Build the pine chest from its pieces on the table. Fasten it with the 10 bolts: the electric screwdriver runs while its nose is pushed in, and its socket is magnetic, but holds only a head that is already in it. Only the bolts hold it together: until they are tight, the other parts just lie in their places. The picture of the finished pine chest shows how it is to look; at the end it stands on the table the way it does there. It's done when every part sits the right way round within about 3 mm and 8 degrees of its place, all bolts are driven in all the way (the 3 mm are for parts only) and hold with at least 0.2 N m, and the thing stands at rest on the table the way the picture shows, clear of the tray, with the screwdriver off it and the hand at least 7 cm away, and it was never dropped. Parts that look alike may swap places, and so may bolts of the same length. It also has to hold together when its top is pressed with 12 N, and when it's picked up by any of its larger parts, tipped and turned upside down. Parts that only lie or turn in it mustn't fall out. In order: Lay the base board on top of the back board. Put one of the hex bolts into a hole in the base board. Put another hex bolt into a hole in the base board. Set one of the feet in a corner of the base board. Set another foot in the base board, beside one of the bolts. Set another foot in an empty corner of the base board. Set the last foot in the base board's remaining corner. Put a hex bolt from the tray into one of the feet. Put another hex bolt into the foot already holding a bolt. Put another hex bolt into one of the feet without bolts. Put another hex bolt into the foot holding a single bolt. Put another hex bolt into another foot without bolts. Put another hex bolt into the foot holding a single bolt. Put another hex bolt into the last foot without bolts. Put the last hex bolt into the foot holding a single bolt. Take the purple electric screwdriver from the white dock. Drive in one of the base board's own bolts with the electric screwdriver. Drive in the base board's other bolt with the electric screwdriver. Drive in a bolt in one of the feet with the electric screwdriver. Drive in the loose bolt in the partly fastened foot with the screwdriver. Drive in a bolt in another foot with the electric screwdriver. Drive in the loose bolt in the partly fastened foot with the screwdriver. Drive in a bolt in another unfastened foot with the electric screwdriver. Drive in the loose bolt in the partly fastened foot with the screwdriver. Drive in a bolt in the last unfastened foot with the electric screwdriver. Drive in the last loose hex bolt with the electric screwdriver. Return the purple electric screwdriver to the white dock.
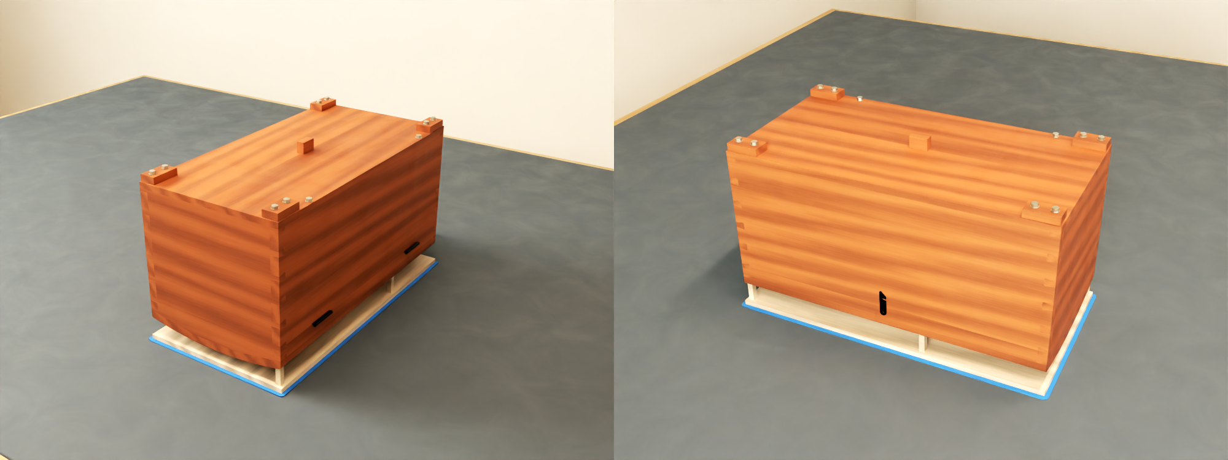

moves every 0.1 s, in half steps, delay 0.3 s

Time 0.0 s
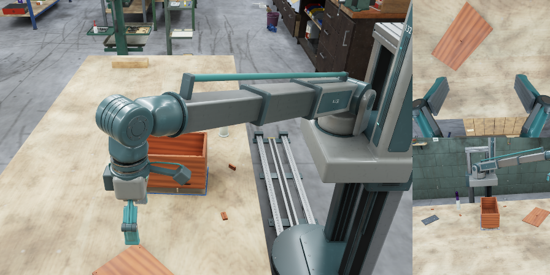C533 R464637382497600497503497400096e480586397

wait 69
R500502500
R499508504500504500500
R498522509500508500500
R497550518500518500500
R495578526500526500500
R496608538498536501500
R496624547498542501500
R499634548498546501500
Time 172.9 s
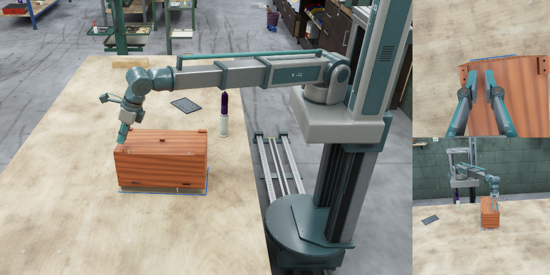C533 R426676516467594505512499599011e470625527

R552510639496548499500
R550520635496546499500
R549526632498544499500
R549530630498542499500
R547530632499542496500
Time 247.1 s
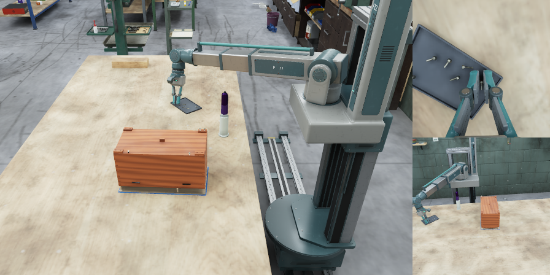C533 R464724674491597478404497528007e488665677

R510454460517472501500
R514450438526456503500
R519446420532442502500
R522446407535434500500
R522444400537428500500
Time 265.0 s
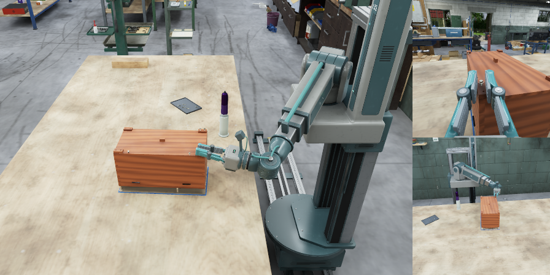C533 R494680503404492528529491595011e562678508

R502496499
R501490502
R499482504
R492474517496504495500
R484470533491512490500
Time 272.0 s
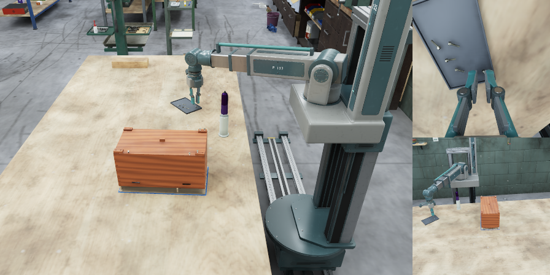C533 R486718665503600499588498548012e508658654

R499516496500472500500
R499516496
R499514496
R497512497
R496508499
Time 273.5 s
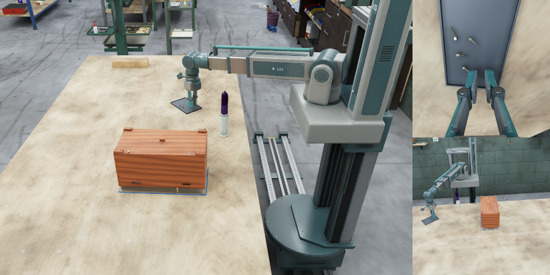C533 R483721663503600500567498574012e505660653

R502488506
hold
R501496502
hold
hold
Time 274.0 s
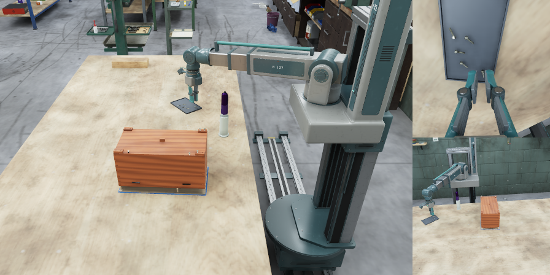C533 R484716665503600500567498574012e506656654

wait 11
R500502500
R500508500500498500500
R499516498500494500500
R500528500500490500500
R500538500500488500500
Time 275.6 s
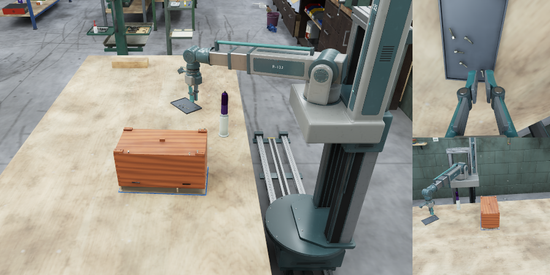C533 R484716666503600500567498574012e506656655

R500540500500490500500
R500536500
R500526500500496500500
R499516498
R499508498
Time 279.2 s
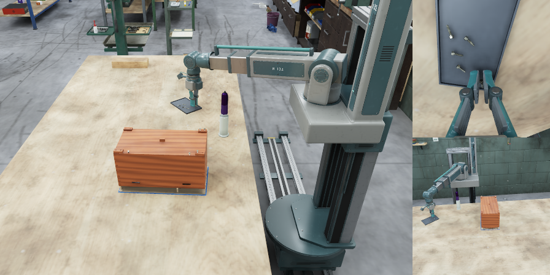C533 R485721665503600500562498579006e507661654

R499452380527494499500
R496454368530492502500
R494452367530492504500
R491450365529492506500
R491448365527490509500
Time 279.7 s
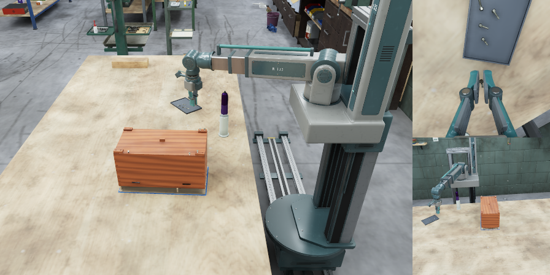C533 R484712648504599513560487579006e507654636

R491446365529490513500
R491444365527490515500
R491444365528490517500
R491442365524490520500
R491444363524490520500
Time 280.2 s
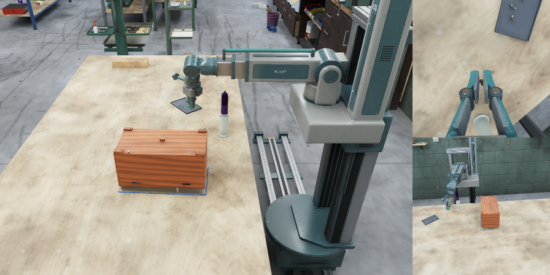C533 R483702622497594533556474579006e510648605

R491450363523490523500
R491454363522490525500
R491454363520488526500
R489452364516488529500
R487450366516490529500
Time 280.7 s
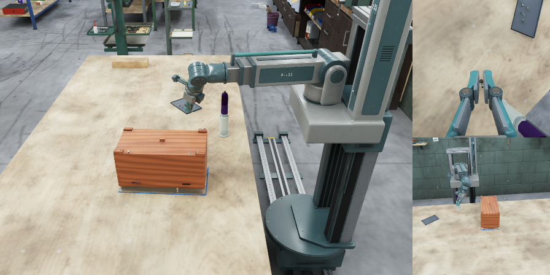C533 R481692596483586548555468577006e516643577

R487448364515490531500
R487446364513490532500
R490442361512490534500
R493444363510490535500
R500448365508492537500
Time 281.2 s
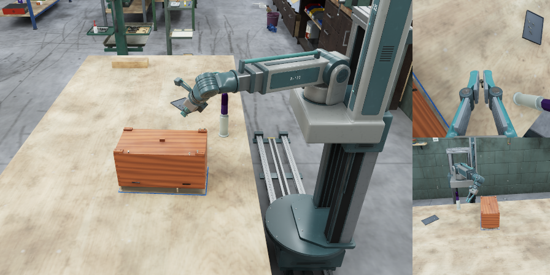C533 R478682570464575555555469578006e522640552

R513460370509492539500
R528470372509492541500
R545482373510490543500
R557490370509488547500
R563496370508486550500
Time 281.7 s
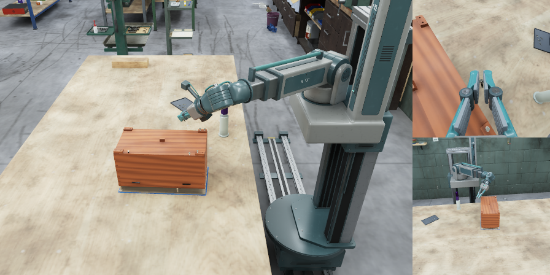C533 R478672544445560557557477579006e530638529

R567498369506484550500
R567496375503482549500
R563498385501482548500
R555506406501484539500
R541518430500486529500
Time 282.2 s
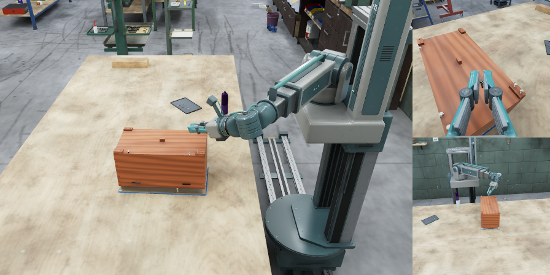C533 R488670519425536555556491582006e547648509

R524526458499492519500
R511530478
R502526491
R499518498500498500500
R498510501
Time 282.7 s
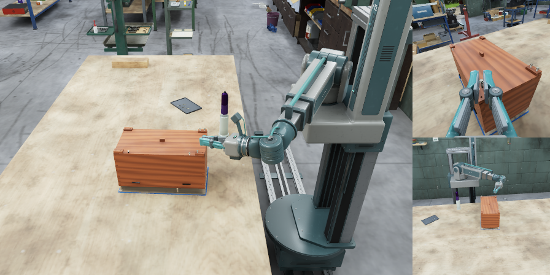C533 R497671504414519548549502587006e560659498

hold
hold
hold
hold
hold
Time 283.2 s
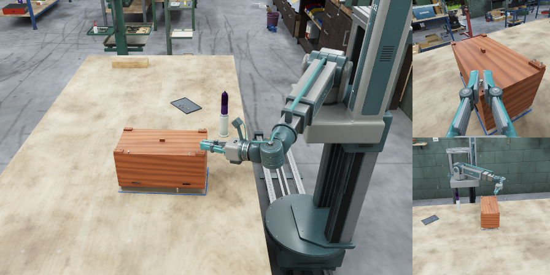C533 R497674503413518547548503588006e561662498

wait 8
R501500504
R500502508
R499502511
R499500513
hold
R500500506
hold
hold
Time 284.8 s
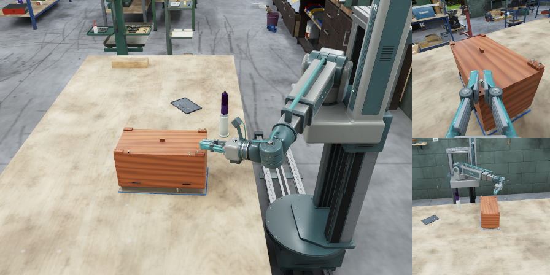C533 R497675504413518547548503588006e561662499

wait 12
R500500494498500501500
R501498487496500499500
R500498485
hold
R500500494
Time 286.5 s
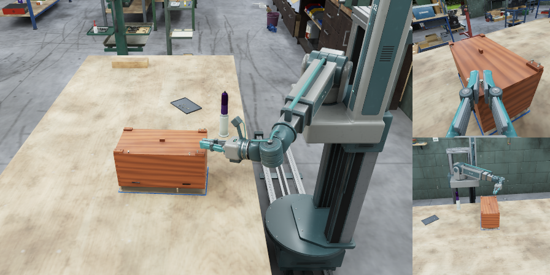C533 R497675505413518547548503588006e561662500

hold
hold
hold
hold
R500500500502500501500
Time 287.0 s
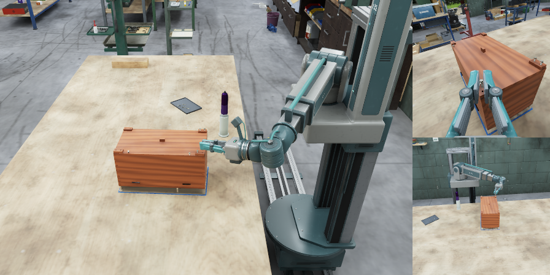C533 R497674503414519547548504588006e561661498

R499500498507500502500
R501500498507500504500
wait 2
R500500500
R500500500502500499500
hold
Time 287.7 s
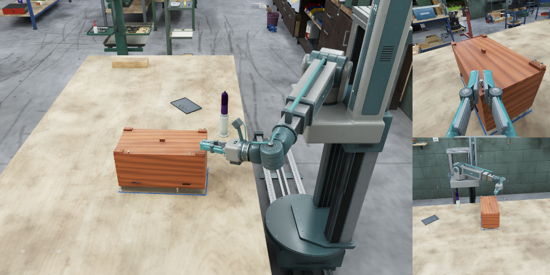C533 R497674503413517547548502588006e561663498

hold
hold
hold
R498500501496500501500
R498500501494500500500
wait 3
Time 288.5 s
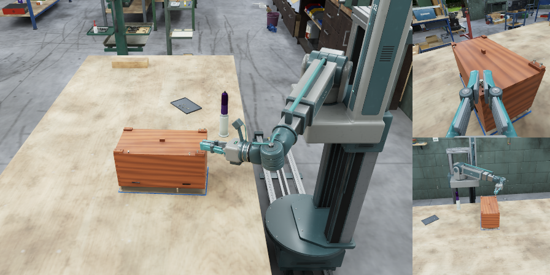C533 R497674503413516547548502588006e561663498

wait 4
R501502502
R501508502
R500514500
R500520500
R500522500
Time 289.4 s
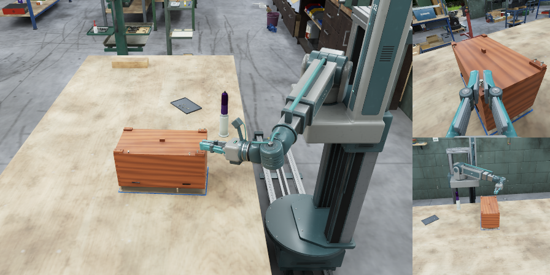C533 R497675503413517547548504588006e561662498

R500520500
R500516500
hold
hold
hold
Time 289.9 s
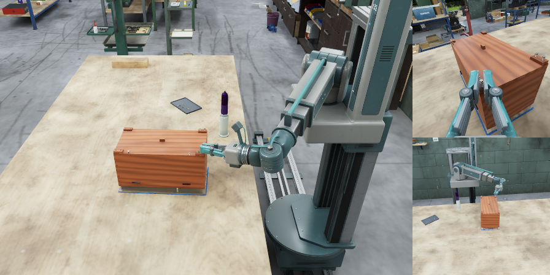C533 R497678503413517547548504588006e561665498

hold
hold
hold
hold
hold
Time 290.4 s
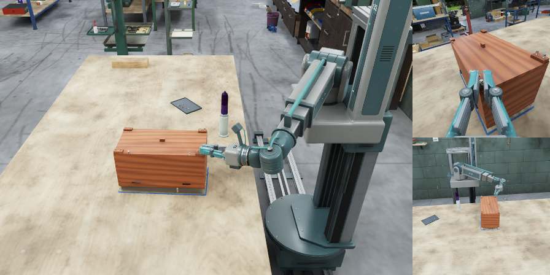C533 R497679503413517547548504588006e561666498

hold
hold
hold
hold
hold
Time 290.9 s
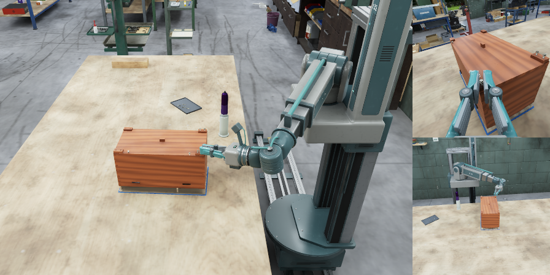C533 R497679503413517547548504588006e561666498

hold
hold
hold
hold
hold
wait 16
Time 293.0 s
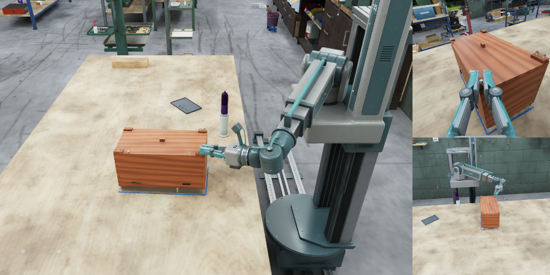C533 R497679503413517547548504588006e561666498

hold
hold
hold
hold
hold
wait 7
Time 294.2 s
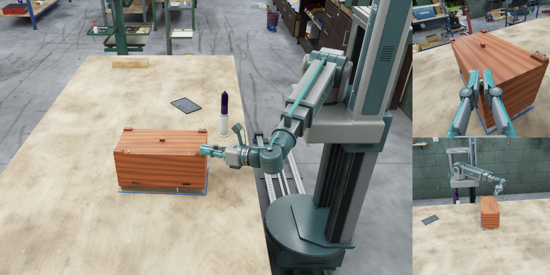C533 R497679503413517547548504588006e561666498

hold
hold
hold
hold
hold
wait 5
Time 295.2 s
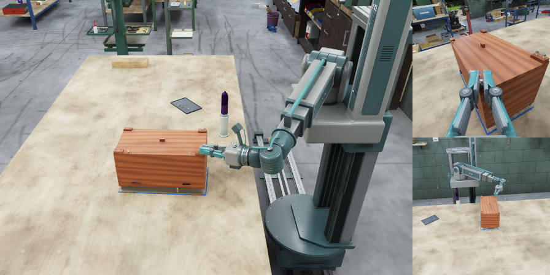C533 R497679503413517547548504588006e561666498

hold
R500500500500500500514
R500500500500500500506
hold
hold
hold
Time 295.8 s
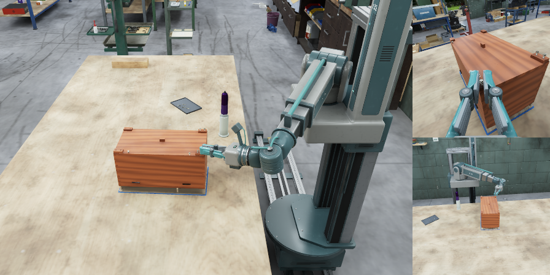C533 R497679503413517547548504588006e561666498

R500496500
R498492501
R499484502498500501500
R496476507494502502503
R493472519484508502500
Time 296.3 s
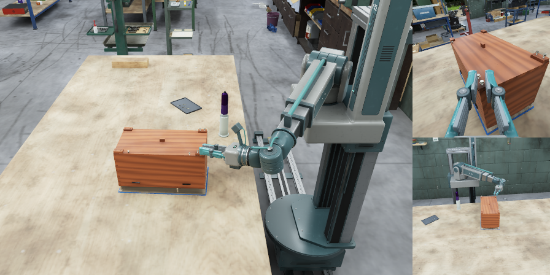C533 R497679503413517547548504588012e561666498

R486474537473514506500
R477478558457522508500
R472486577445528511495
R467488588438534515500
R466492593435538518500
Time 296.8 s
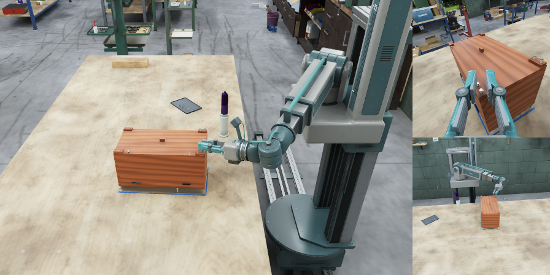C533 R496675505414519548550510586016e559662499

R462494596433542519500
R462496594433544521500
R461496592434546523500
R461496590436546524500
R463494589437548526500
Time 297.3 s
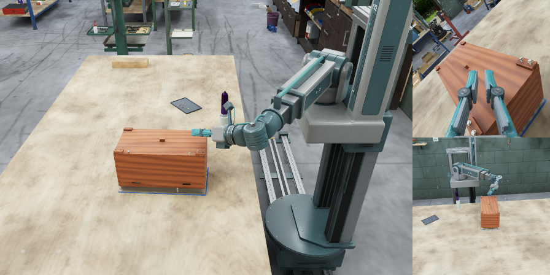C533 R490672522423532555564545562011e550654509

R465494591439550526500
R467494590439552527500
R469492590441552527500
R467492590444554528500
R464492593446554530500
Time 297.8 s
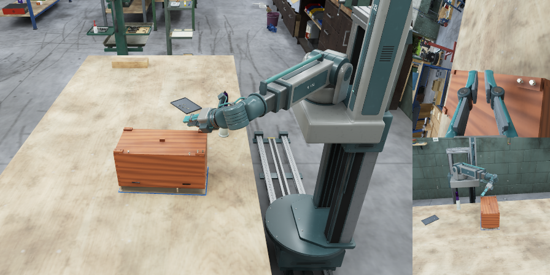C533 R483672540435547560566573515011e539646521

R461494592448556529500
R461496592448558529500
R463494589450560531500
R465494591450560531500
R465496591452562530500
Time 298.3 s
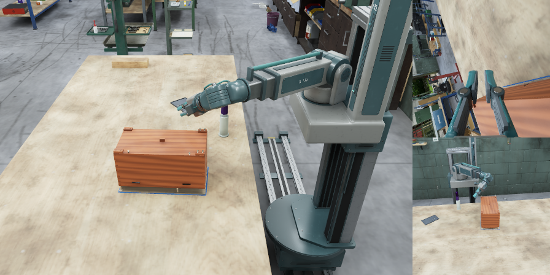C533 R477671558447559561548580464011e527639535

R465500591454562529500
R470508592456564529500
R475516590458564528500
R487524593459566526500
R495532595459568526500
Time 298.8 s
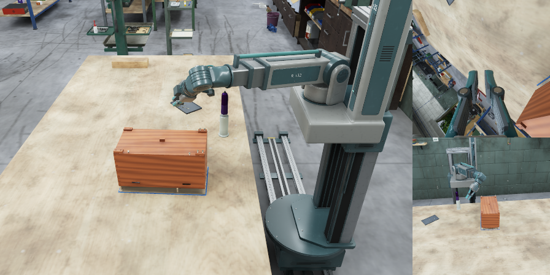C533 R470670576458570558510567426011e515633550

R504538596461570523500
R508540595463570523500
R508540593464572520500
R505542592466572520500
R503542591466574520500
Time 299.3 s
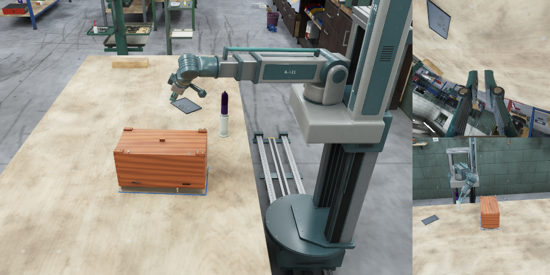C533 R468675594469579553464542417011e507632567

R503544591467574517500
R503544593469576517500
R503544593469576517500
R501544593471576516500
R501544591473576516500
